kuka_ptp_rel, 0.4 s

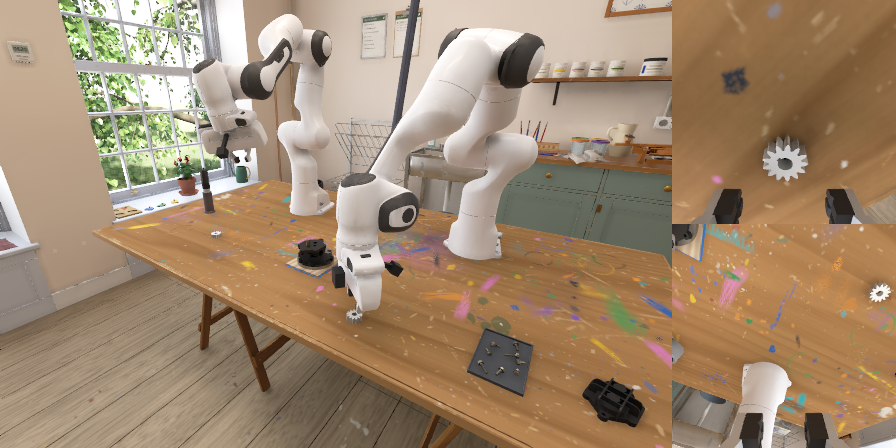R joints -5 -15 11 137 6 77 -22, 442 -302 1061, -33 1 -95, 41 -90 -15, 26. L joints -8 30 21 125 -22 28 -12, 592 219 817, -1 0 -100, 67 74 0, 52. Camera 1137 532 1252, -77 -52 -37, -56 83 0

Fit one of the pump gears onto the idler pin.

R: PTP_REL {A1 -2.15, A2 -12.39, A3 -6.75, A4 7.27, A5 -3.12, A6 -8.18, A7 -14.28}
L: PTP_REL {A1 0.19, A2 0.37, A3 -0.23, A4 -0.04, A5 -0.27, A6 -0.33, A7 0.23}
